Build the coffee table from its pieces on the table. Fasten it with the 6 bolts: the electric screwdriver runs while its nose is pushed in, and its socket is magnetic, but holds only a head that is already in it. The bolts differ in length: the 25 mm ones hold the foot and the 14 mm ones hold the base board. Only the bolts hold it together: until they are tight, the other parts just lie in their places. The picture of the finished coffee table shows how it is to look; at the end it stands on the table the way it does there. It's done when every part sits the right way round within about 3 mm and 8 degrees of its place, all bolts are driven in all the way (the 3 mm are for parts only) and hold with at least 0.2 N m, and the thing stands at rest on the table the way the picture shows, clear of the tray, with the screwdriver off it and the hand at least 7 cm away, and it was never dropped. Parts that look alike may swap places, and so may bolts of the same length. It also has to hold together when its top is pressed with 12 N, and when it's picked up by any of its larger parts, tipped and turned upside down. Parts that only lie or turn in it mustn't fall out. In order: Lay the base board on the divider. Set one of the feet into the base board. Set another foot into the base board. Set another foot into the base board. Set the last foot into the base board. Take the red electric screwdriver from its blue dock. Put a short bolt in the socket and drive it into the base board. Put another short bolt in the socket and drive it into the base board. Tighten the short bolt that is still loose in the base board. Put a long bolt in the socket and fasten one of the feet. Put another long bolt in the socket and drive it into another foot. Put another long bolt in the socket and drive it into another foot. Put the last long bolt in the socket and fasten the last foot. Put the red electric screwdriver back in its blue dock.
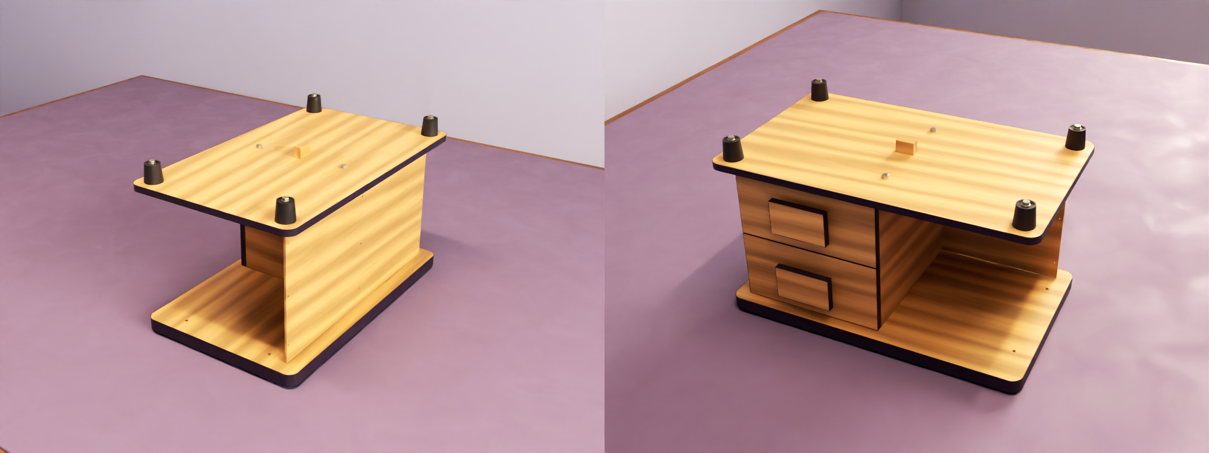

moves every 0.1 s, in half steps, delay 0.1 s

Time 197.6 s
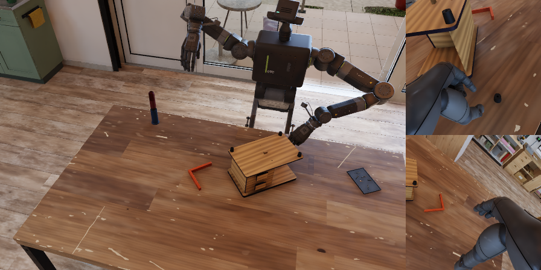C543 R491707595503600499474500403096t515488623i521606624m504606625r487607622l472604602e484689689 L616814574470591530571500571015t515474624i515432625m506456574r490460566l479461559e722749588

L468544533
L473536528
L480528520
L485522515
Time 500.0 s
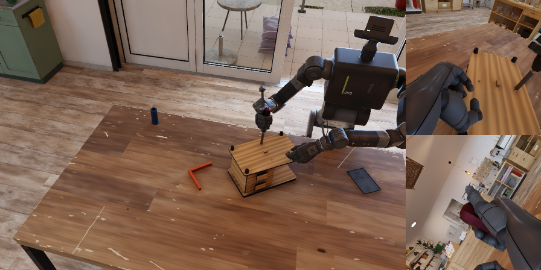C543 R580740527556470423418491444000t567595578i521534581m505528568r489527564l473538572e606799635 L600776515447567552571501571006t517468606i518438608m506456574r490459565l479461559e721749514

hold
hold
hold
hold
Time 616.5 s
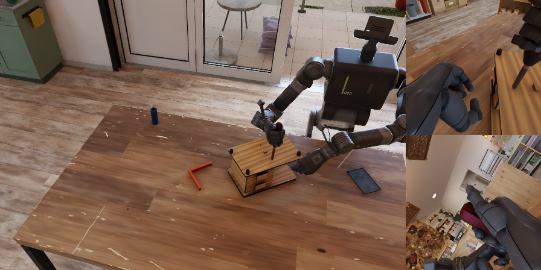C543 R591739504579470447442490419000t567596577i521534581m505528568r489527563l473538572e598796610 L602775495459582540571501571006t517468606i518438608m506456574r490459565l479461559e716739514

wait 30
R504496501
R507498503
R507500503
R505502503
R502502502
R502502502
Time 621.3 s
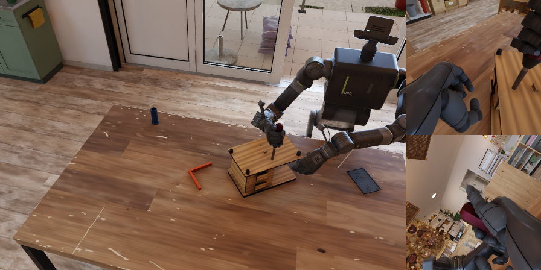C543 R592740505579470447442490419000t567596577i521534581m505528568r489527563l473538572e598796610 L602775495459582540571501571006t517468606i518438608m506456574r490459565l479461559e716739514

R502500502
R502504502
R502506502
R502506500
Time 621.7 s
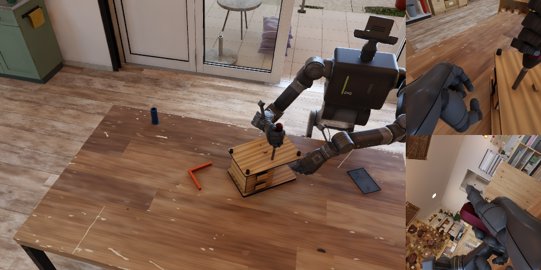C543 R592740505579470447442490419000t567596577i521534581m505528568r489527563l473538572e599797610 L603775495459582540571501571006t517468606i518438608m506456574r490459565l479461559e716739514

R502506500
hold
hold
R502504500
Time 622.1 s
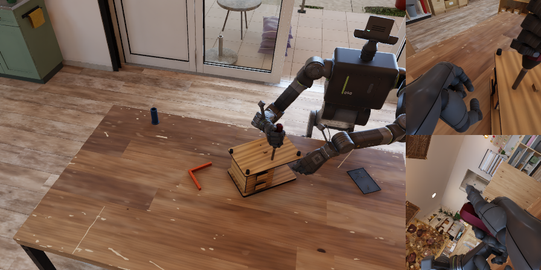C543 R592741505579471447442489419000t567596577i521534581m505528568r489527563l473538572e599797610 L602775495459582540571501571006t517468606i518438608m506456574r490459565l479461559e715739514

hold
R502504502
hold
hold
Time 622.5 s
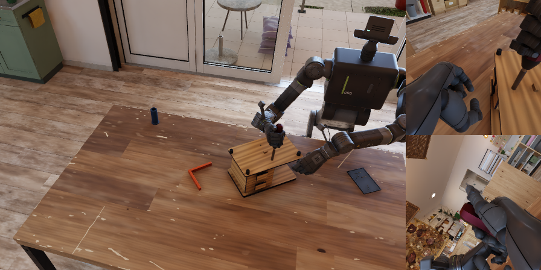C543 R592741505579471446442490419000t567596577i521534581m505528568r489527563l473538572e599797610 L602775495459582540571501571006t517468606i518438608m506456574r490459565l479461559e715739514

hold
hold
R500504500
hold
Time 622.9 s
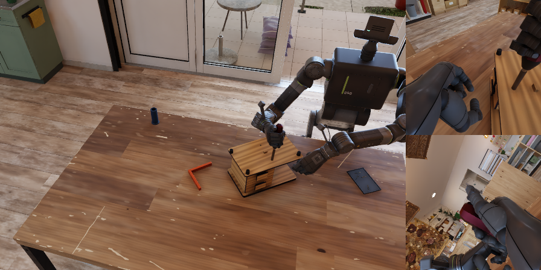C543 R592741504579471447442490419000t567596577i521534581m505528568r489527563l473538572e599797610 L602775495459582540571501571006t517468606i518438608m506456574r490459565l479461559e715739514

hold
R502504502
hold
hold
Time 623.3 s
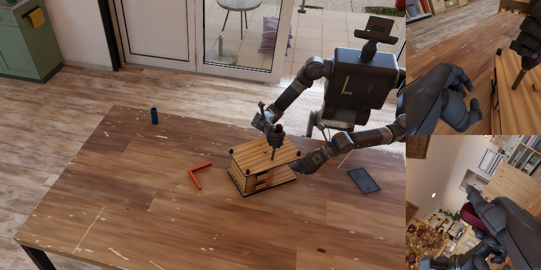C543 R592741504579471447442490419000t567596577i521534581m505528568r489527563l473538572e599797610 L602775495459582540571501571006t517468606i518438608m506456574r490459565l479461559e715739514

hold
R502504500
hold
hold
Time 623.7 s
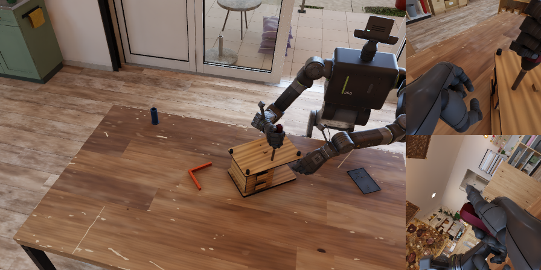C543 R592742504579471446442490419000t567596577i521534581m505528568r489527563l473538572e599797610 L602775495459582540571501571006t517468606i518438608m506456574r490459565l479461559e715739514

R502504502
hold
hold
R502504500
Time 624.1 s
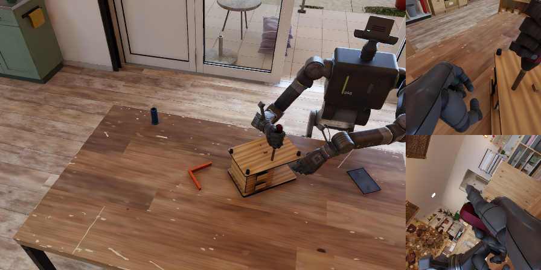C543 R592742505580471447442489419000t567596577i521533581m505528568r489527563l473537572e599797610 L602775495459582540571501571006t517468606i518438608m506456574r490459565l479461559e715739514

hold
hold
hold
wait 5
Re526514485
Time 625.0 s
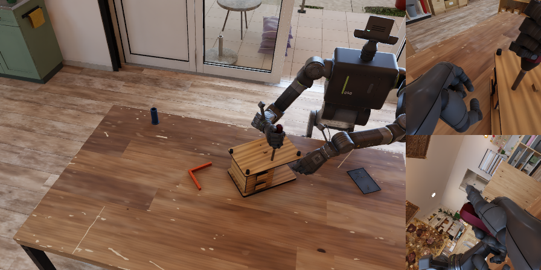C543 R592742504579471446442490419000t567596577i521534581m505528568r489527563l473537572e599797610 L602775495459582540571501571006t517468606i518438608m506456574r490459565l479461559e715739514

hold
hold
hold
hold
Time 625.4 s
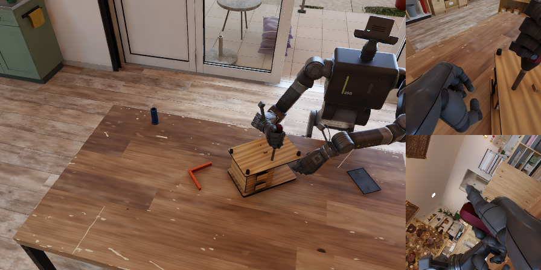C543 R592742504579471446442490419000t567596577i521534581m505528568r489527563l473537572e602798608 L602775495459582540571501571006t517468606i518438608m506456574r490459565l479461559e715739514

R500500502
R500496502
R502492502
R502484502
R500468502
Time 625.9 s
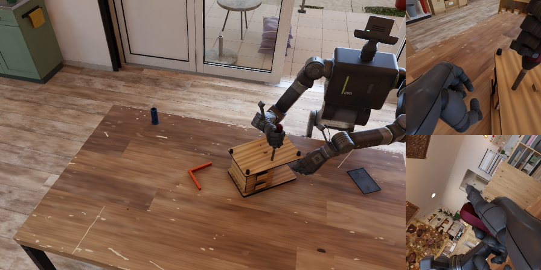C543 R592741504579471446442490419000t567596577i521534581m505528568r489527563l473537572e601798608 L602775495459582540571501571006t517468606i518438608m506456574r490459565l479461559e715739514

R501446504
R505438503
R507440503
R505454503
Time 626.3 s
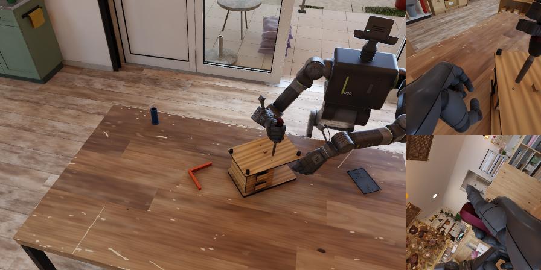C543 R592730505579470447442490419000t567596577i521534581m505528568r489527563l473537572e595794606 L602775495459582540571501571006t517468606i518438608m506456574r490459565l479461559e716739514

R502470502
R502484502
hold
hold
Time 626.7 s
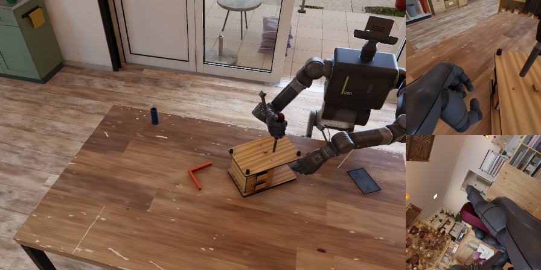C543 R592726505579470447442490419000t567596577i521534581m505528568r489527563l473537572e593792606 L602775495459582540571501571006t517468606i518438608m506456574r490459565l479461559e716739514

hold
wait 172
B499499500
B495493500
B488481500
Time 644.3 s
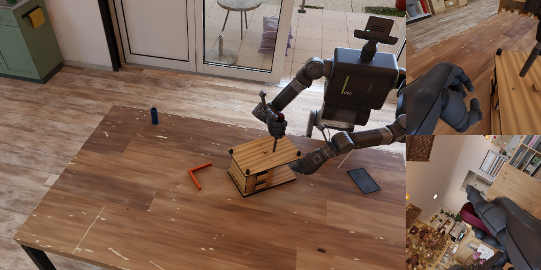C543 R592727505579470447442490419000t567596577i521534581m505528568r489527563l473537572e592792607 L602775495459581541571501571006t517468606i518438608m506456574r490459565l479461559e715739515

B481469500
B475460500
B470453500
B468450500
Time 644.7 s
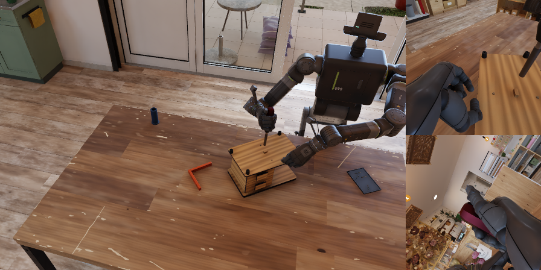C543 R578726520579470447442490419000t567596577i521534581m505528568r489527563l473537572e579792621 L588775510459582540571501571006t517468606i518438608m506456574r490459565l479461559e702738529

B469451500
B472456500
B477464500
B483473500
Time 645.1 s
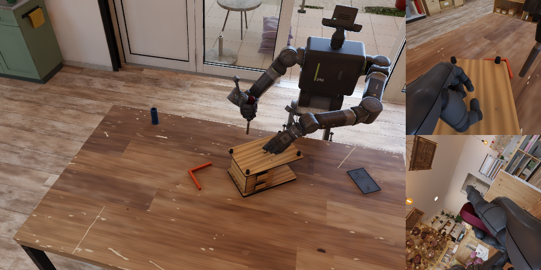C543 R561727539579470447442490419000t567596577i521534581m505528568r489527563l473537572e564792638 L571775529459582540571501571006t517468606i518438608m506456574r490459565l479461559e686739546

B491486500
hold
hold
hold
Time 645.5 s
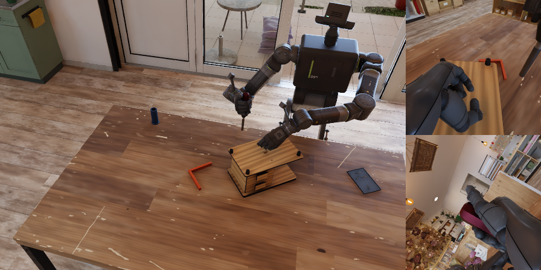C543 R560726540579470447442490419000t567596577i521534581m505528568r489527563l473537572e561792641 L571775530459582540571501571006t517468606i518438608m506456574r490459565l479461559e684739549

hold
hold
hold
hold
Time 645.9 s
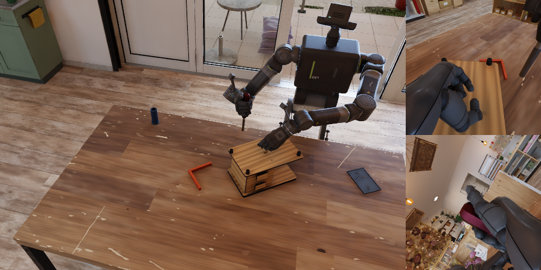C543 R559727540579470447442490419000t567596577i521534581m505528568r489527563l473537572e561792641 L570775530459582540571501571006t517468606i518438608m506456574r490459565l479461559e683739549

hold
hold
hold
hold
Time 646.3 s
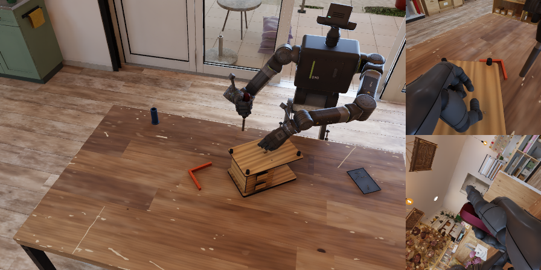C543 R560727540579470447442490419000t567596577i521534581m505528568r489527563l473537572e561792641 L570775530459582540571501571006t517468606i518438608m506456574r490459565l479461559e683739549

hold
hold
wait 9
L507494503500498500500t500499500i500501500
L515486503498492498500t501495498i501505498m500500499r500500499l500499499
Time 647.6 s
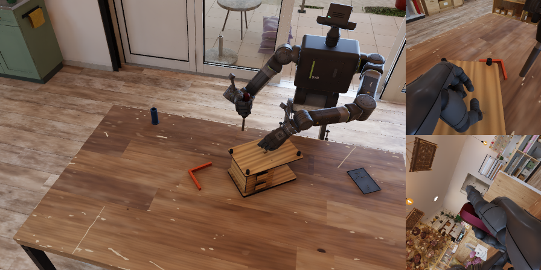C543 R560727540579470447442490419000t567596577i521534581m505528568r489527563l473537572e561792641 L570775530459582540571501571006t517468606i518438608m506456574r490459565l479461559e684738549

L530472506495486495500t501490496i501509496m500500497r500500497l501500497
L549460511492478489500t502488494i502511494l501500497
L570458513489470488500t500504502i500497502m500500502r500500502l500500501
L590464513489468486500t499508503m500500502r500500502l500500502
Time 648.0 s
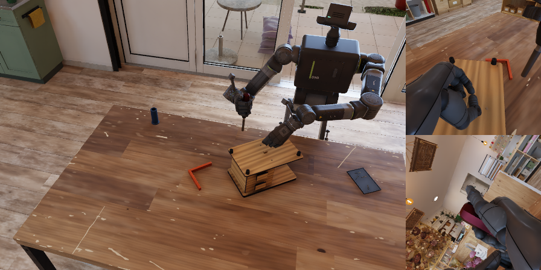C543 R559727540579470447442490419000t567596577i521534581m505528568r489527563l473537572e561792641 L579769531458586529559501581000t518459603i519445604m506456572r490459563l479461557e693729544

L602478510493470485500t499507503i499494503m500500502e570452484
L609492505495472487500i499498501m500500501r500500501l500500501
L608504501495476487500t500501501
L610516499496480489500e574490493
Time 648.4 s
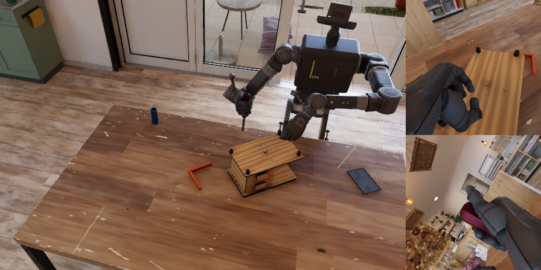C543 R560726540579470447442490419000t567596577i521534581m505528568r489527563l473537572e561792641 L598766532461590517543501590003t517466606i518440608m506456574r490459566l479461559e709722541

L607522497498482490500
L605528495498486490500
L605532493498488490500e578506503
L603534494498488492500
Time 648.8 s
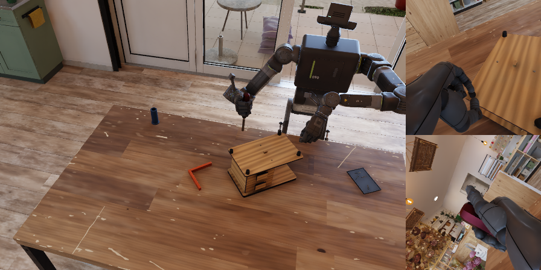C543 R560727540579470447442490419000t567596577i521534581m505528568r489527563l473537572e561792641 L622773530466593510530501595003t518467606i518439608m506456574r490459566l479461560e726723541

L599536495501490494500
L599538495501492496500e579514519
L598542493499492496500
L598544493499492496500
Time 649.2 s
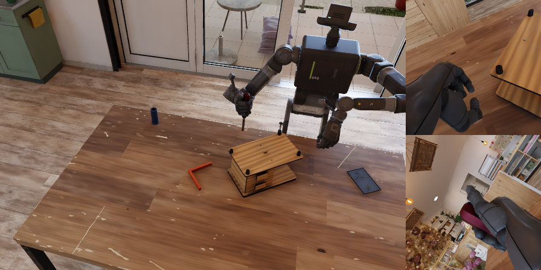C543 R560726540579470447442490419000t567596577i521534581m505528568r489527563l473537572e561792641 L640779528468594507524501597003t518467606i518439608m506456574r490459566l479461560e743726545

L599548495499494496500
L596546493499496496500e579516537
L596546491499496496500
L595546487500496498500
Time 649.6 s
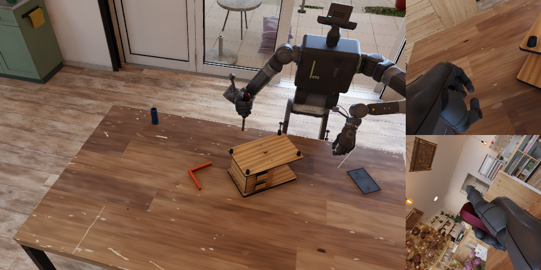C543 R560727540579470447442490419000t567596577i521534581m505528568r489527563l473537572e561792641 L660790526470595505520501598003t518467606i518439608m506456574r490459566l479461560e760730552

L595548487500496498500
L593550488500496498500e563510551
L592554490500496498500
L590554490
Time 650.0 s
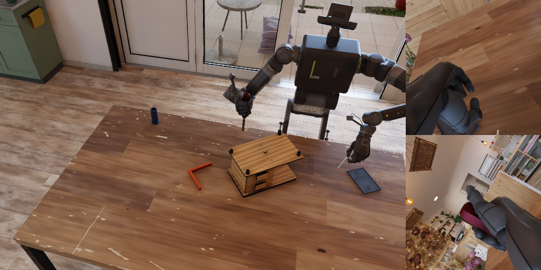C543 R560726540579470447442490419000t567596577i521534581m505528568r489527563l473537572e561792641 L680800523471596504518501598003t518467606i518439608m506456574r490459566l479461560e774733563

L590556492500498498500
L594556491500498498500
L592554490
L584550489500498500500
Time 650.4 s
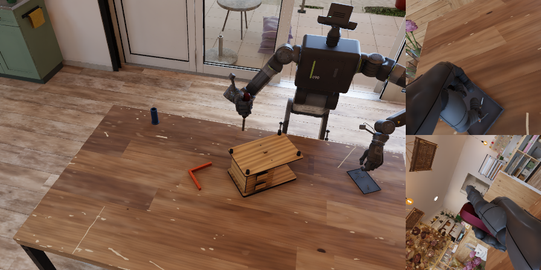C543 R560726540579470447442490419000t567596577i521534581m505528568r489527563l473537572e561792641 L699813521472596504516501599003t518467606i518439608m506456574r490459566l479461560e784736574

L566542491
L544530493
L524516497
L508506500
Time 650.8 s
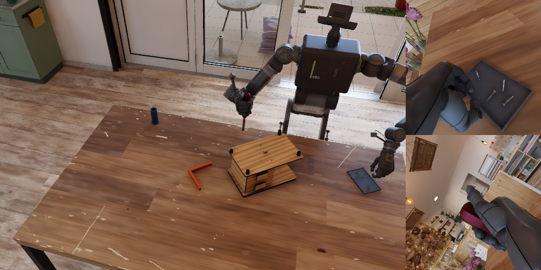C543 R560726540579470447442490419000t567596577i521534581m505528568r489527563l473537572e561792641 L711821519472596504516501599003t518467606i518439608m506456574r490459566l479461560e787736578

hold
hold
hold
hold
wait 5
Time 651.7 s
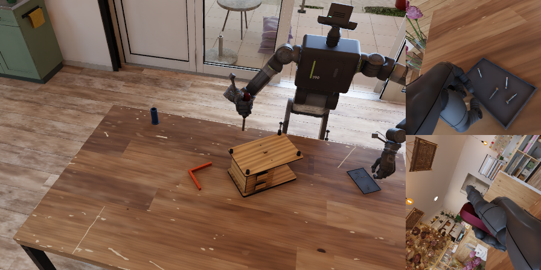C543 R560726540579470447442490419000t567596577i521534581m505528568r489527563l473537572e561792641 L712821519472596504516501599004t518467606i518439608m506456574r490459566l479461560e787736578

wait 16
Lt500502500i500498500
L492500502t500503500i500497500
L480504504e488502482
L467510507
L456514507
L460518506
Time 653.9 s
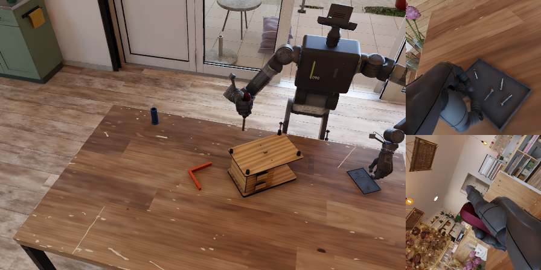C543 R560726540579470447442490419000t567596577i521534581m505528568r489527563l473537572e561793641 L707823520472596504515501599008t518469606i518437608m506456574r490459566l479461560e783738574

L472520504
L488520502
L496516501
L502508500
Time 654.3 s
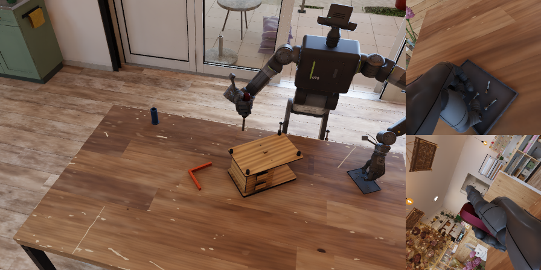C543 R560726540579470447442490419000t567596577i521534581m505528568r489527563l473537572e561793641 L702828520472596504516501599008t518469606i518437608m506456574r490459566l479461560e781741571

hold
hold
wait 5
L500500500
L500502500
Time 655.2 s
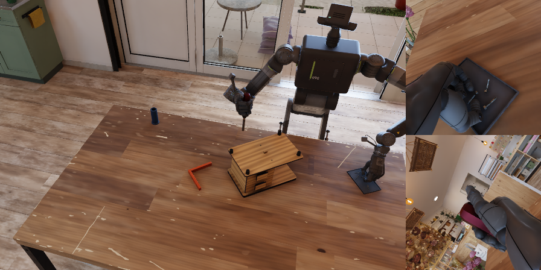C543 R560726540579470447442490419000t567596577i521534581m505528568r489527563l473537572e561793641 L702828520472596504516501599008t518469606i518437608m506456574r490459566l479461560e780742571

L498504502
L500504502
L500504502
hold
L500506502i499500500
hold
Lt500499501i500501500
Lt501493498i501507497m500500498r500500498l500500499
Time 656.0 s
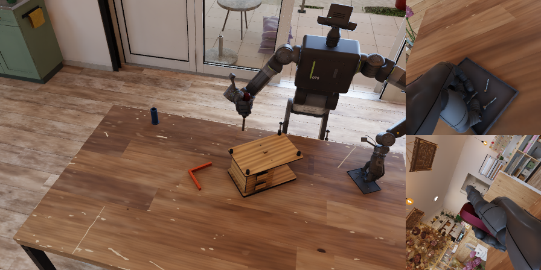C543 R560726540579470447442490419000t567596577i521534581m505528568r489527563l473537572e561793641 L702829520472596503516501599007t517469606i518437607m506456574r490459566l479461560e780742571

Lt501488495i502512494m500500497r500500497l500500497
L500504500t502485493i503513493m500500497l501500497
Lt501489496i502509496m500500497r500500497
L500500500i501507498m500500497r499500497l501499497
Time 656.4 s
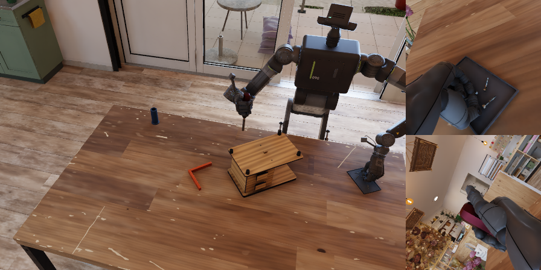C543 R560726540579470447442490419000t567596577i521534581m505528568r489527563l473537572e561793641 L702829520472596504516501599000t519459602i520445604m506456571r491459563l479461557e780742570

Lt500492497i500508497m500500497
L500504502m500500497r500500497l500500498
Lt500494497i501507497m500500497r500499497l500500498
L502506502t500497499i501504499m500500497l500500498
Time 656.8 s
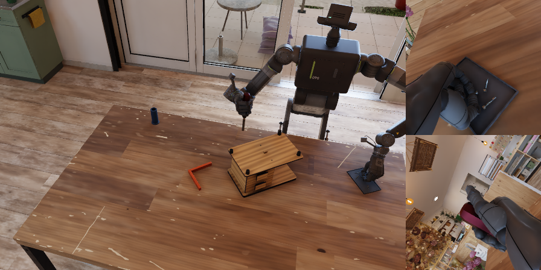C543 R560726540579470447442490419000t567596577i521534581m505528568r489527563l473537572e561793641 L702829520472596503516501599000t518459603i519445605m506456567r490459560l479461554e780742571

Lt500498499i501503499m500500497r500499497l500499498
Lt500499500i500502500
Lt500496498i501505498m500499499r500499499l500499499
Lt501491495i502509495l500499500
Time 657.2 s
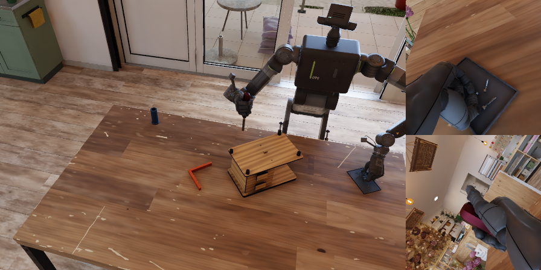C543 R560726540579470447442490419000t567596577i521534581m505528568r489527563l473537572e561793641 L702829520472596503516501599000t518459604i519446605m506456564r490458557l479460552e780742571

L502506502t501490494i502510494m500499499l500499500
Lt501489494i502511494r499499499
Ll500499499
hold
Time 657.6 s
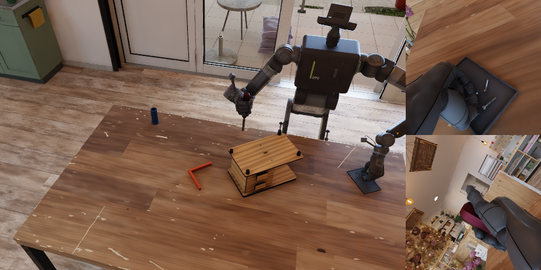C543 R560726540579470447442490419000t567596577i521534581m505528568r489527563l473537572e561793641 L702829520472596503516501599000t519459604i520446605m506455563r490457556l478459551e780742571

hold
L500504502i501511494
hold
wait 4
Le519606574
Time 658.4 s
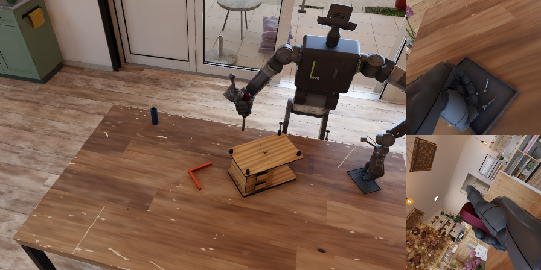C543 R560726540579470447442490419000t567596577i521534581m505528568r489527563l473537572e561793641 L702829520472596503515501599000t519459604i520446606m506455563r489457556l478458551e780742571

hold
L513506502
hold
L515502501
